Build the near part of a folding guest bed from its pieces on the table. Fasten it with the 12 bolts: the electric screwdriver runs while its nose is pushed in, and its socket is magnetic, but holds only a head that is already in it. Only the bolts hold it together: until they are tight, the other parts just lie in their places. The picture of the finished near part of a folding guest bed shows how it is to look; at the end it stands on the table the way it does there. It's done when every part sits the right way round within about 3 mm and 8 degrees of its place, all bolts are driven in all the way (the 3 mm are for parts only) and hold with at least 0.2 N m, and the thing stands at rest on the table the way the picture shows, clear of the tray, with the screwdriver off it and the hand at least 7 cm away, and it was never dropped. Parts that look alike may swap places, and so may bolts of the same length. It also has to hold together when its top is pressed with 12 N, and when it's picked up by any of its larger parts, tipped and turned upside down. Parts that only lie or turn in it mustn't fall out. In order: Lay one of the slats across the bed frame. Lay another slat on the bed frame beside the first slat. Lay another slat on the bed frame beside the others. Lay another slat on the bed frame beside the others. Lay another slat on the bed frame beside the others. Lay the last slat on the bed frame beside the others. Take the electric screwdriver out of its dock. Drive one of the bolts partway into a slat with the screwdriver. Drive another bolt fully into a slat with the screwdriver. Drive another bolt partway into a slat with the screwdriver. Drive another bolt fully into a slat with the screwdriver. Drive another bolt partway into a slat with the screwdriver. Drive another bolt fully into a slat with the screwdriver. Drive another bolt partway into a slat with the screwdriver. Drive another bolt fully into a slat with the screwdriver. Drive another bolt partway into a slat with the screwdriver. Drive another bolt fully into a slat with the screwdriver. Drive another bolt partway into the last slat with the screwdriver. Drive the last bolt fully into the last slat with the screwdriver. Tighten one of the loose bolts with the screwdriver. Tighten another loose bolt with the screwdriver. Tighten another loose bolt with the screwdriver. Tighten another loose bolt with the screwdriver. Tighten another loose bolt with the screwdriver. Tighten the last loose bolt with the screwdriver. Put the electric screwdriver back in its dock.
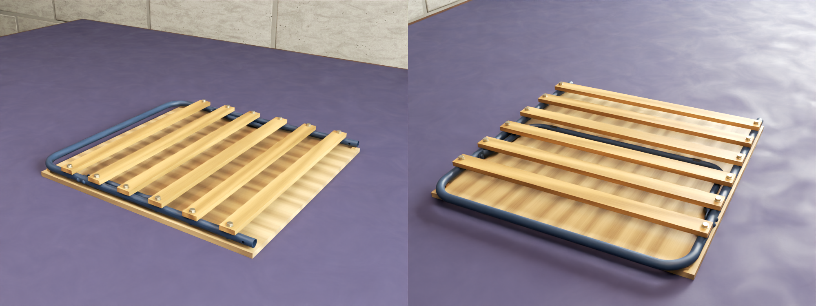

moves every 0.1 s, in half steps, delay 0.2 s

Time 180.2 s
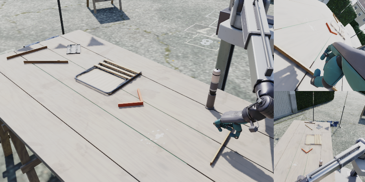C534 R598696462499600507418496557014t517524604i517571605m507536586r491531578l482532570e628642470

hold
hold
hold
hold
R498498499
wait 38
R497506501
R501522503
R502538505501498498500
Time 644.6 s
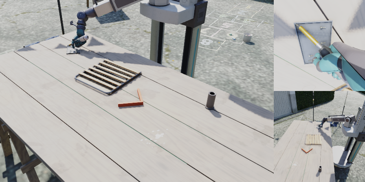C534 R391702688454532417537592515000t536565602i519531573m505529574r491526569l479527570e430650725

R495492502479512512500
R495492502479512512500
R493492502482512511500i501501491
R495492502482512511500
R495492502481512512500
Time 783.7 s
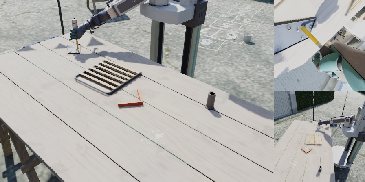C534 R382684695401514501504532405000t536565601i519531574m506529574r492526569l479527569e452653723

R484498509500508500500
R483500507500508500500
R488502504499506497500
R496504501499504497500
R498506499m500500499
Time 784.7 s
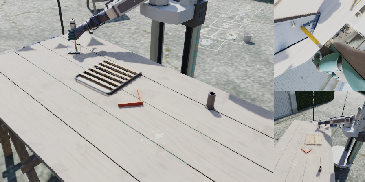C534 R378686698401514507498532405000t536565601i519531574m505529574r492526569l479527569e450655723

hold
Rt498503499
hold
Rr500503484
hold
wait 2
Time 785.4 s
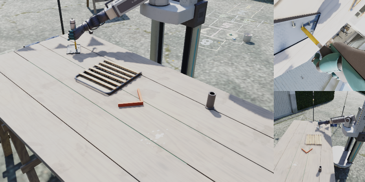C534 R378686698401514507498532405000t536565602i519531574m505529574r492526569l479527569e450655723

R497500497500490500500
R496500494500478500500
R494502494500470500500
R493502491500466500500t498504498l503502478
R493500491500462500500i502500490
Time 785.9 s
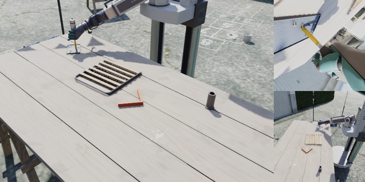C534 R378686697401514497507532405000t536565602i519531574m505529574r492526569l479527569e448655725

R494500492500462500500
R494502494500462500500l504501479
R494502494500462500500i501500490
R494500494500462500500t499504498m500501500
R494500494500460500500
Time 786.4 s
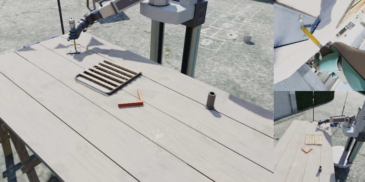C534 R377686694407514466537532413000t536565602i519531574m505529574r492526569l479527569e437656733

R496502494500460500500l504500480
R498502495500460500500
R498500495500460500500m500500499
R498500495500462500500
R499500497500462500500m500499499
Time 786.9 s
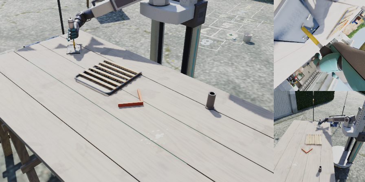C534 R378686692424514436565532431000t537565602i519531574m505529574r492526569l480527569e423657740

R499500497500462500500
R499500497500464500500
R501500498500466500500t498504497i500500490
R501500498500470500500l503500480
R501500498500472500500
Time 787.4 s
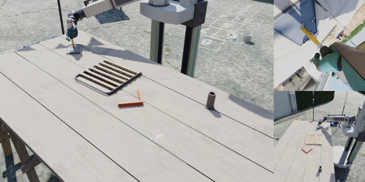C534 R379686691449514415583531455000t537565602i519531574m505529574r492526569l480527569e407658743

R501500498499474502500t497503498
R501500498499478502500
R501500498500486500500
Rt498503499
hold
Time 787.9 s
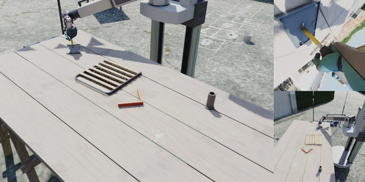C534 R381686691468514406591532474000t536566601i519531574m505529574r492526569l479527569e396658743

hold
Rt498503499i501500490
hold
Rl504501481
hold
Rm500500499
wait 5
Rl503500481
R498496499500504500500
R499488504500510500500
R497486508500520500500
R497492509500530500500l503500482
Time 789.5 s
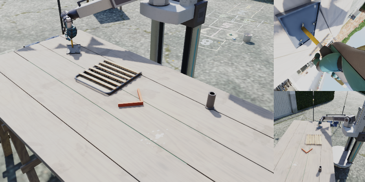C534 R380686691468514406591531474000t536565602i519531574m505529574r492526569l479527569e395658743

R496496511502536501500
R496498511502538501500
R496498511503538499500
R496498511503538499500t498503498
R496496511502538501500
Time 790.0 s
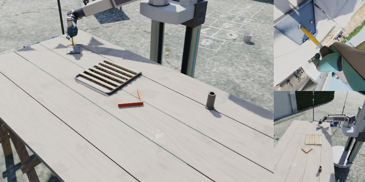C534 R379684694445513417581531451000t536565602i519531574m505529574r492526569l479527569e407657746

R494498511500538500500l504500482
R494498511501538498500
R495498509503538499500
R495498509502538501500
R495498509502538501500
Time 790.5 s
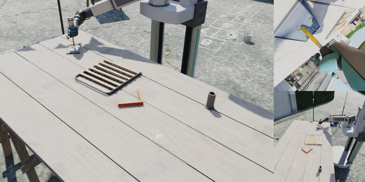C534 R376684697421513440561531427000t536565602i519531574m505529574r492526569l479527569e422656745

R495498509503538499500m501501499
R493498508501538498500i502500490
R493498508501538498500
R494498506503538499500m500500499
R494498506503538499500i501500490
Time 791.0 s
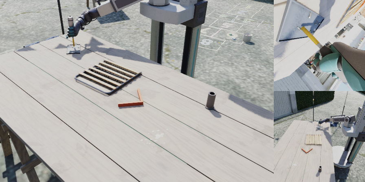C534 R374684701406513469534531411000t536565602i519531574m506529574r492526569l480527569e434655739

R494498506500536500500
R494500506500532500500
R497500503501524498500m499500499
R497502501503516499500
R498506499
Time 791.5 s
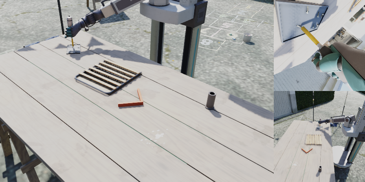C534 R371684705401513500504531405000t536565602i519531574m506529574r492526569l480527569e442654731

R501508498501502498500m500499499
R501508498
R501506498i500500490r499503483
hold
R497500497500492500500
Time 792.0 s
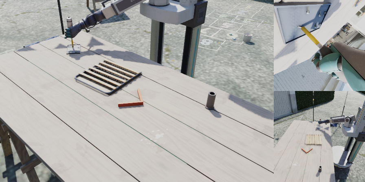C534 R371685705401514507497532405000t536565602i519531574m505529574r492526569l480527569e443655729

R496500494500480500500
R494500492500470500500l504500483
R493502491501464498500l503500483
R493502491501462498500l504500483
R493500491500462500500i501500490
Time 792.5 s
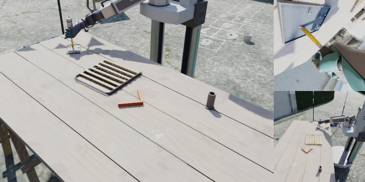C534 R371686704401513495509532406000t536565602i519531573m505529574r491526569l479527569e440656732

R493500491498462499500r500503483
R492500493498462499500l502502481
R494502494500460500500m501500500
R496502494500460500500
R496500494500460500500
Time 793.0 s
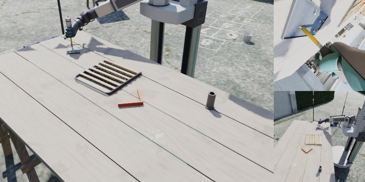C534 R370686701408514463539531414000t536565602i519531573m505529574r491526569l479527569e428656741

R495500496500460500500
R497502497500460500500
R498500495500460500500
R499500496500462500500m499501500l503501480
R499500497500464500500r501503483
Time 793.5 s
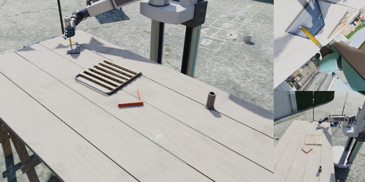C534 R370686699426514434567531432000t536565602i519531573m506529574r491526569l479527569e412657748

R501500498500464500500
R501500498499464502500
R501500498499468502500m500500499
R501502498500470500500
R501502498500474500500
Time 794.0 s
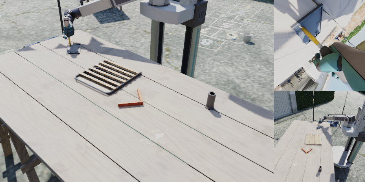C534 R372686698451514414584531457000t536565602i519531573m505529574r492526569l479527569e397658750

R501502498500478500500
R502500501500484500500r500503483
R502500501m501499499
R499500497i502500490
R496500492l503502479
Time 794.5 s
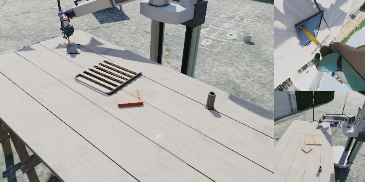C534 R373686698469514406592531475000t536565602i519531574m505529574r492526569l479527569e388659750

hold
R499500497
Ri501500490
R500500500
Rm499500499l503501479
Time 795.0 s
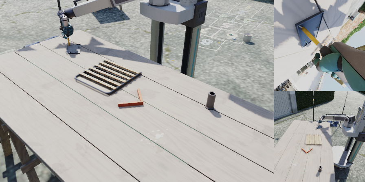C534 R373686698470514406592531476000t536565602i519531574m506529574r492526569l479527569e387659749

Rr499503484
hold
hold
hold
Rl504501479
hold
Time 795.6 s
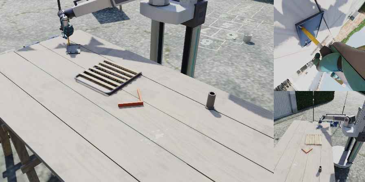C534 R373686698470514405592531476000t536565602i519531574m505529574r491526569l479527569e387659749

Ri500500490
Rm501500500r500503483l503501479
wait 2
Rl504501479
Ri501500490
hold
Rl503501478
R501498498
R503488497503500503500r501503484
R506480494506498506500m499501499l504501479
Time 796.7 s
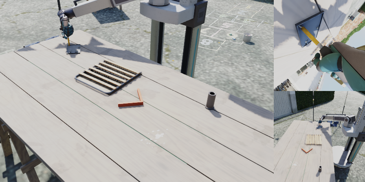C534 R373686698470514405592531476000t536565602i519531574m506529574r492526569l479527569e387659749

R514482490514496515500l503501478
R522490486520496522500l503501479
R527492484525496526500
R529494484527494526500l503501478
R529500484527494526500m500500499r500503483
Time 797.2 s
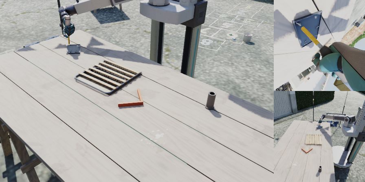C534 R376683696470519406588545481000t536565602i519531574m505529574r492526569l479527569e391652746

R528506486526494524500
R526510486526494524500m501499499
R526514486527494526500
R525520488527496526500r499503484
R525524490526496524500
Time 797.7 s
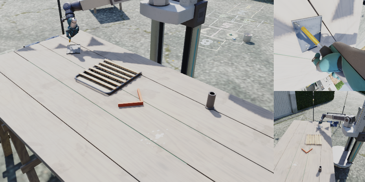C534 R384685692469532411575567498000t536565602i519531574m506529574r492526569l479527569e404642737

R524528491526496524500
R522532491528494524500
R522536493527494526500
R519536494524496523500
R516532497521498518500
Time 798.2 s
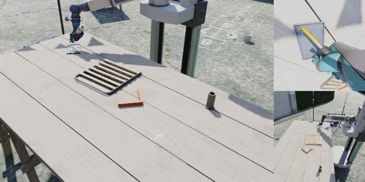C534 R390693690464543417556581518000t536565602i519531574m506529574r491526569l479527569e418641728

R511526498516498514500
R509518499511498510500m499500500
R504512499509498505500r500503483
R503506499506500502500t499503499
R501504498504500501500
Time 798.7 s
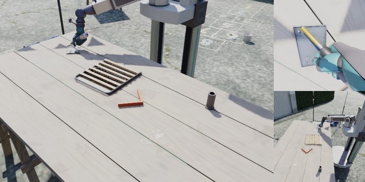C534 R393701690459548423543585531000t536565602i519531574m505529574r491526569l479527569e428644721

R503502499i502500490
hold
Rm501500499
Rt498503498i501500490
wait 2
Rr501503484
Rt498503498
Rl503501477
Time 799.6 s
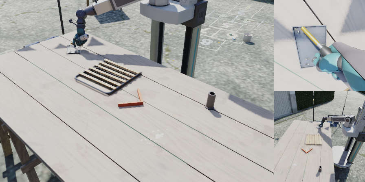C534 R393702690459549423541585533000t536565602i519531574m505529574r491526569l479527569e429645720

hold
Ri500500490
Rr500503484
hold
Rt498503499
Rm499500499
hold
Rr499503484
Rl504501477
hold
Rl503501477
Rm501500499l504500478
hold
Rt497503499
hold
hold
Rt498503498r500503483l504500479
Ri501500489
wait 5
R499498496503496497500
R499500489506490494500
R500502487508488494500l504501480
R500502487508488494500i502500489m499500500
R501502492506492496500
R498504495503496497500
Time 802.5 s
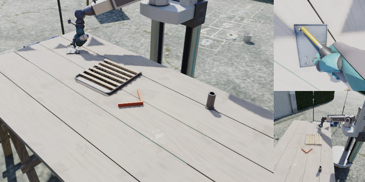C534 R393703688464553423541583537000t536565602i519531574m506529574r492526569l479527569e427645718

R496504499r500503484
R496502501i501500489
R497502503m501500499
R497502501
R497502501l503501481
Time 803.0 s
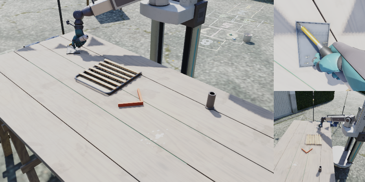C534 R393704687468555423541582541000t536565602i519531574m505529574r492526569l480527569e424645717

R498502499
R500502500
R500502500t499503498
R497500501
R495500502
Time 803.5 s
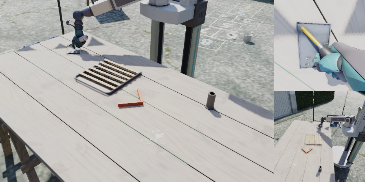C534 R392705688468555423541582541000t536565602i519531574m506529574r492526569l479527569e424646717

R495498502
R497498503
hold
hold
hold
